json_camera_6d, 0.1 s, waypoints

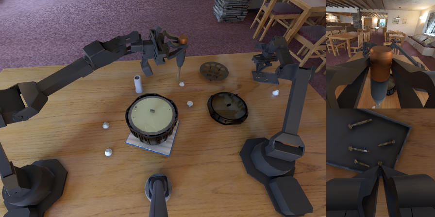R 604 -241 957, -1 58 81, -99 11 -10, 2. L 66 -212 497, 97 -12 22, 23 79 -57, 31. Head -6 54. Camera 659, 0 -59 -81
{"right": {"position": [0.604, -0.241, 0.957], "rotation": [0.146, 0.804, -0.577, -0.989, 0.110, -0.097], "gripper": 0.002}, "left": {"position": [0.066, -0.212, 0.497], "rotation": [0.102, -0.600, -0.793, 0.227, 0.791, -0.569], "gripper": 0.031}, "head": [-0.106, 0.945]}

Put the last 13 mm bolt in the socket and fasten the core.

{"right": {"position": [0.574, -0.245, 0.935], "rotation": [0.109, 0.805, -0.583, -0.990, 0.038, -0.133], "gripper": 0.000}, "left": {"position": [0.065, -0.213, 0.497], "rotation": [0.095, -0.600, -0.794, 0.229, 0.789, -0.569], "gripper": 0.026}, "head": [-0.106, 0.945]}
